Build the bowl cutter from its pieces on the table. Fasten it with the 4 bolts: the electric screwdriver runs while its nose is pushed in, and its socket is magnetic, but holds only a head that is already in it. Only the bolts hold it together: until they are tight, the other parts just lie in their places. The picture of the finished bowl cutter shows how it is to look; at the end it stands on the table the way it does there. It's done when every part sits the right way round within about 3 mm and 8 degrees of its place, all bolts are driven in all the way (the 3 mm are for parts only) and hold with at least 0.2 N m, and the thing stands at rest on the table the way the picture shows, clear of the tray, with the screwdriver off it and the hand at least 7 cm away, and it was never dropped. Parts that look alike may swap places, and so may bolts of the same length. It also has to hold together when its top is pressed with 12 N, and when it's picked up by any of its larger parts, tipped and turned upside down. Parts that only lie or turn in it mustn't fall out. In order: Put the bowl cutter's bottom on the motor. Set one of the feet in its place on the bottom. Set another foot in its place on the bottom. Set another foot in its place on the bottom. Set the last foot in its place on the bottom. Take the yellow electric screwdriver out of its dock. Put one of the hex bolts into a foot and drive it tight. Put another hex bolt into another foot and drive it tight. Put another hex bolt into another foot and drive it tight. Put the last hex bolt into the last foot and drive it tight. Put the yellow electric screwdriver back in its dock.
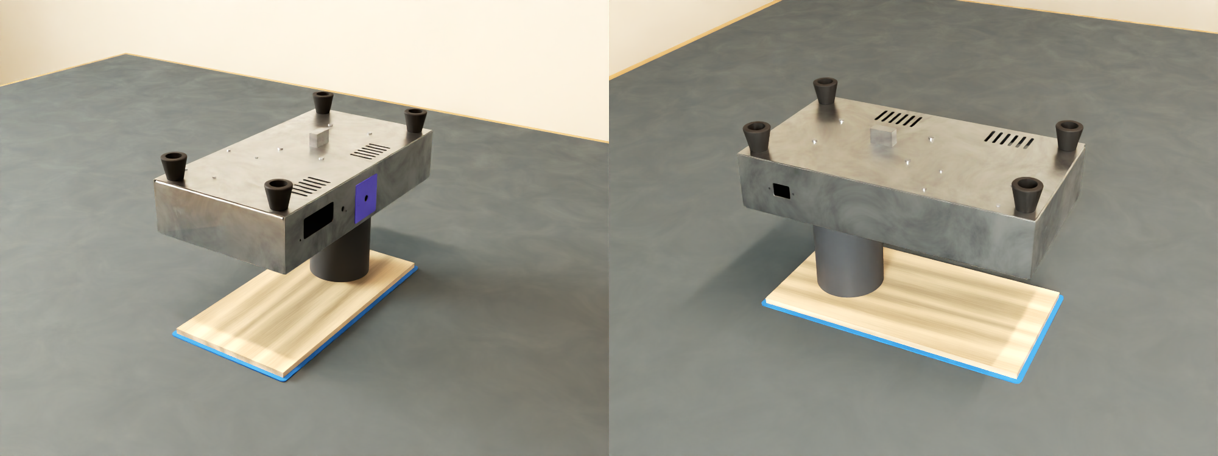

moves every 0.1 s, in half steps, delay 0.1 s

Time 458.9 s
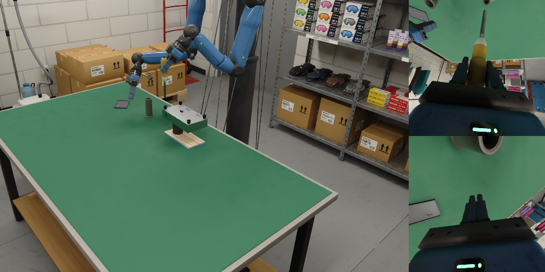C529 R400719750484587454532461414005e484661809 L453655697439579490519502402039e547659726

R438526561538452530500 L501488502
R433526563540452525500 L501488502
R429528565542452518500 L503490501
R431536564540454508500
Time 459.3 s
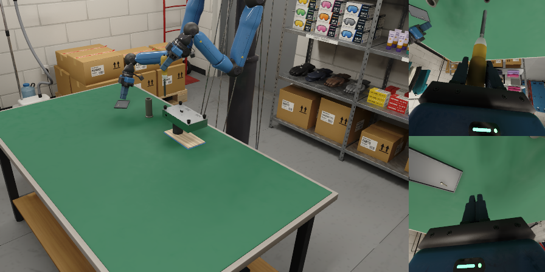C529 R385725764478594474568495427005e475659806 L453652697439579490519502402039e545659725

R438542561536458499500
R460546544532466487500 L500498500
R481544529525474477500
R497532514516484476500
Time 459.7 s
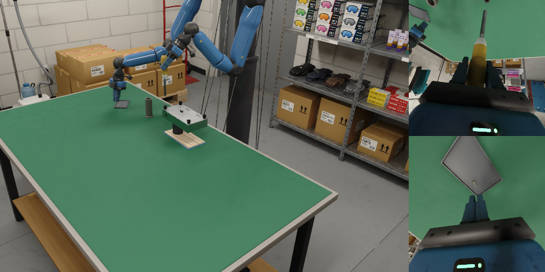C529 R374735775488599493587507451005e456653802 L453652697439579490519502402039e545659725

R506518504512492480500
hold
R502498499501500497500
hold
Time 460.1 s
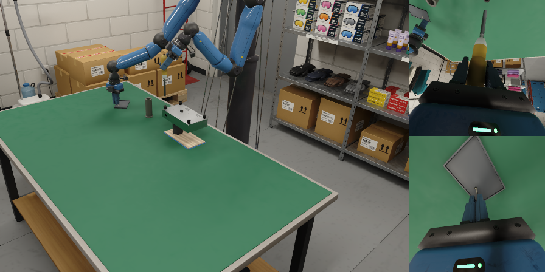C529 R374739776500600500590500457005e443645798 L453652697439579490518502402039e545659725

hold
hold
hold
hold
hold
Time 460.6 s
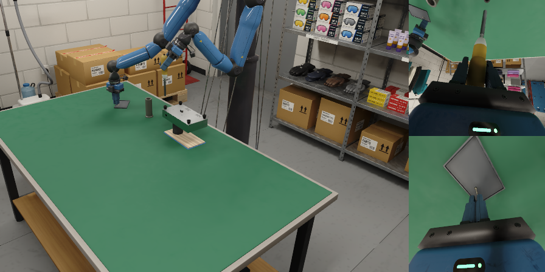C529 R374739776500600500590500456005e443645798 L453652697439579490518502402039e545659725

hold
hold
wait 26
R501500502498500501500
R503502501491498504500
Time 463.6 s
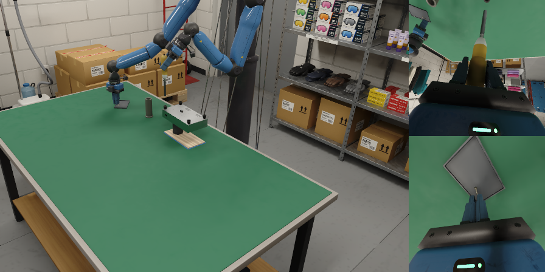C529 R374739776500600500590500456005e443645798 L453652697439579490518502402039e545659725

R503502501484498509500
R505504502475496512500
R505502502471496514500
R505502502475498512500
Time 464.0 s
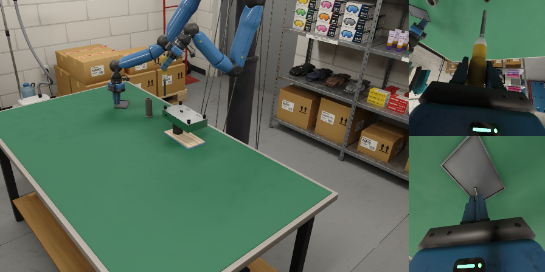C529 R374739776495599488591500458005e449649802 L453652697439579490518502402039e545659725

R503502503478498511500
R501502504484498509500
R501500502490498506500
hold
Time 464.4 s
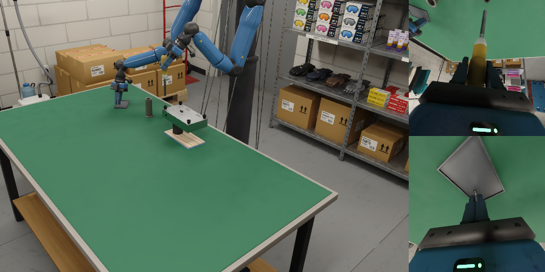C529 R375740777487595471592500460005e456653807 L453652697439579490518502402039e545659725

R500500500498500501500
hold
hold
hold
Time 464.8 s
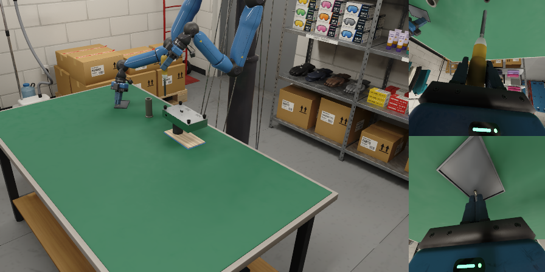C529 R375740777486594469592500460005e456653807 L453652697439579490518502402039e545659725

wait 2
R502502499
R502506499
R500506500
R498506501
R500506500
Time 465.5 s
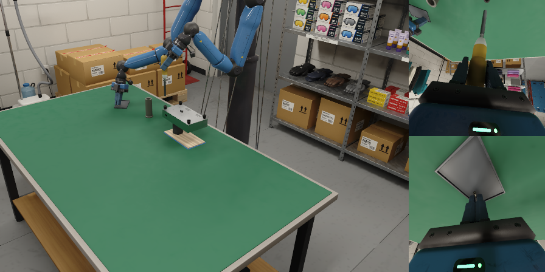C529 R375741777486594469592500460005e456653807 L453652697439579490518502402039e545659725

R502506499
R500504500
R500502500
R501504502
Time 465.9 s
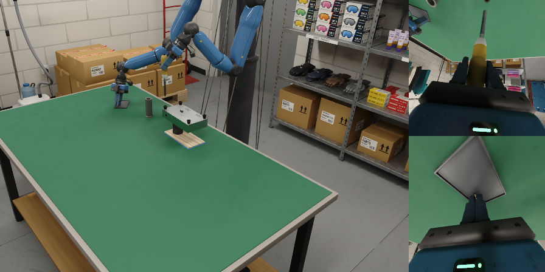C529 R375742777486594469592500460005e455653807 L453652697439579490518502402039e545659725

R501506502
R500500500
hold
hold
hold
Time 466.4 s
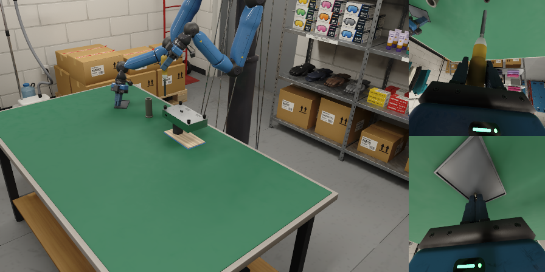C529 R375742777486594469592500460005e455653807 L453652697439579490518502402039e545659725

hold
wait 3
R501500502502500499500
R501500504510500494500
R501500504518498491500
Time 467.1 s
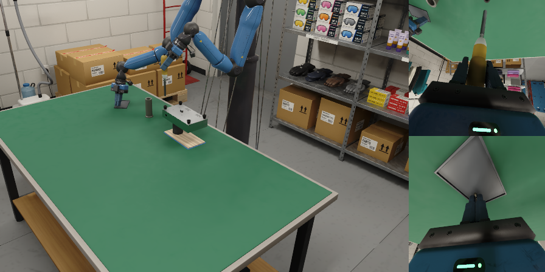C529 R375742777487595471592500460005e455653807 L453652697439579490518502402039e545659725

R501498504515492494500
R503498503509484496500
R506500504509482496500
R503500503511482496500
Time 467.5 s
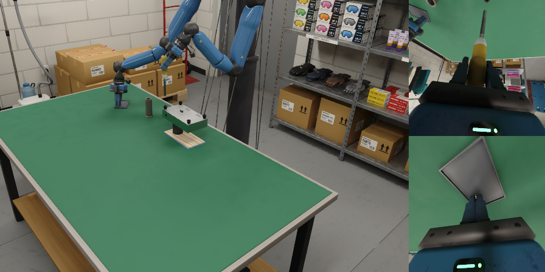C529 R376742778493598480595500468005e451651805 L453652697439579490518502402039e545659725

R503500503511484496500
R503500503514486497500
R503502501520490496500
R503502501526496494500
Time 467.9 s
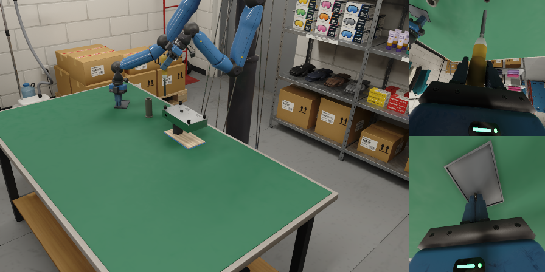C529 R376743778498599488598500478005e448648802 L453652697439579490518502402039e545659725

R500500500517498495500
hold
hold
hold
